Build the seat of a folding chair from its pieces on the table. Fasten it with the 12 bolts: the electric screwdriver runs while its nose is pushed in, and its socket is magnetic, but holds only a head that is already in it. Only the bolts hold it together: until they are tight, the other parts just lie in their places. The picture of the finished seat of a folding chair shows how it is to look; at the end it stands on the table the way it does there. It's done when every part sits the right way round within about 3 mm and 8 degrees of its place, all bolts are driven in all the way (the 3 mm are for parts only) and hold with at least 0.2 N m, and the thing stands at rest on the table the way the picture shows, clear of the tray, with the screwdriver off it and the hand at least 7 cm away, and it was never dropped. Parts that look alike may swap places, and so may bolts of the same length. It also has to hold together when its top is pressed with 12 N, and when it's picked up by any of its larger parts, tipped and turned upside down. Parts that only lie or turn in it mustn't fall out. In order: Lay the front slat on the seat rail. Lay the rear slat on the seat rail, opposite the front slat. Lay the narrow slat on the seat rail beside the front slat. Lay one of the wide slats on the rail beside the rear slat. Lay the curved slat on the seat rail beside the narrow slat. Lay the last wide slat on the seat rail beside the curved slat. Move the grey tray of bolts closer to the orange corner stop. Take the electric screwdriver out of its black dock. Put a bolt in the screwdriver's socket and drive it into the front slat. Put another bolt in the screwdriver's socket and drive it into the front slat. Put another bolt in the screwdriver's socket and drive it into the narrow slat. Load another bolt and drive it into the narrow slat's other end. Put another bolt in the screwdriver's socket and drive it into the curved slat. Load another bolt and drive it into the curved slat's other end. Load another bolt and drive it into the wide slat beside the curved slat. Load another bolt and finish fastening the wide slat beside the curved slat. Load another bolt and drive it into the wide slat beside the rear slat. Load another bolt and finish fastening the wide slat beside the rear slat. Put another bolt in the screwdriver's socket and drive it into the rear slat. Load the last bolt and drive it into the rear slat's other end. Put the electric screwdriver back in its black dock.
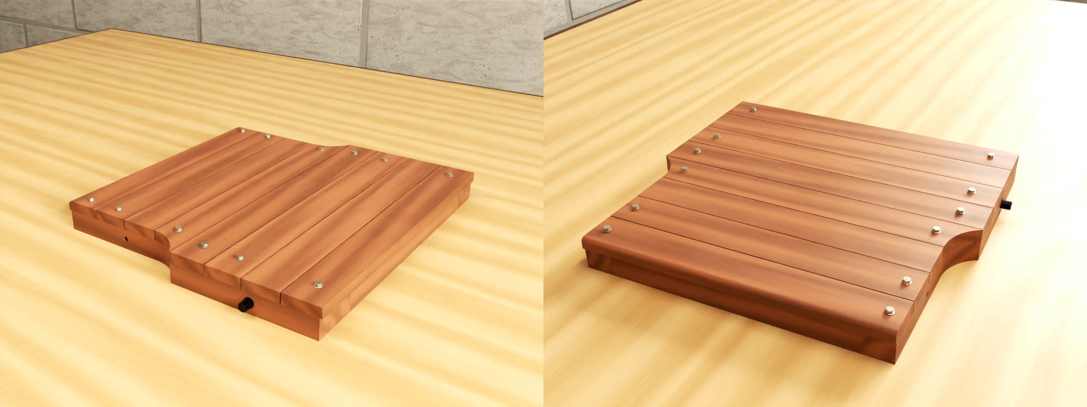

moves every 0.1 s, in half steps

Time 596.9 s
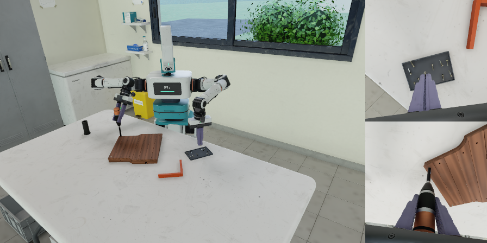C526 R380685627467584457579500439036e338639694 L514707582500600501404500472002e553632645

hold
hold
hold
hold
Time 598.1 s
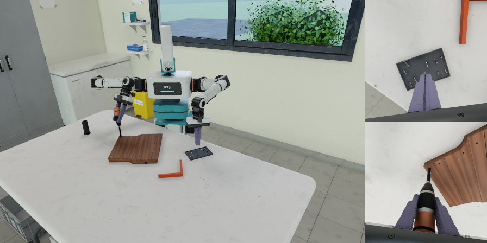C526 R380685627467584457579500439036e338639693 L509707584495600501402496483002e554632645

R500508500 L427498516499544520500
R500510500 L419498518497548524500
L417500520495548524500
L417498522493548524500
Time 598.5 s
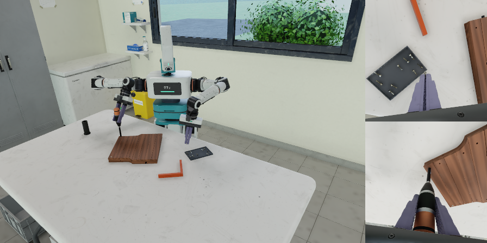C526 R380685627467584457579500439036e338639693 L492707588480598503404480518002e553636644

L417498522491548524500
R500510500 L417498522489548525500
L417498522487548525500
L419498524485548525500e488518493
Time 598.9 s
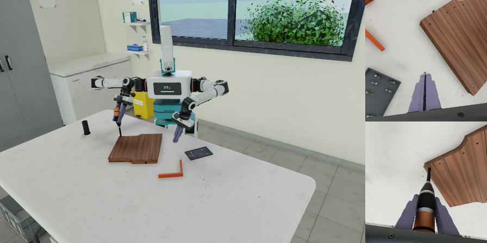C526 R380685627467584457579500439036e338640693 L474706593464593505422467553002e552640642

L419496524483546525500
L419496522481544525500
L417494522479544525500
L417496522479542525500
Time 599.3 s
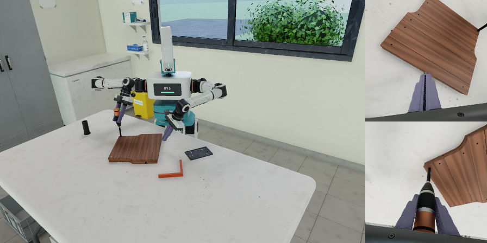C526 R380686627467584457579500439036e339640693 L456705598449586507451465580002e548645640

L417496520477540527500
L419498520475540527500
L419496522473540527500
R500508500 L419494522471538526500
